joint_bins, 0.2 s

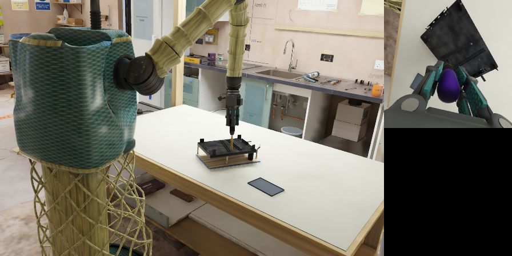R joints 143 28 -6 118 131 35 119, 580 -434 226, -13 -10 -99, 99 -11 -12, 32. Torso joints 740. Base. Camera -1062 -979 800, 85 40 -34, 44 -90 4

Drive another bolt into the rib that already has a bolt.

141 137 115 141 116 102 128 0 128 128 128 128
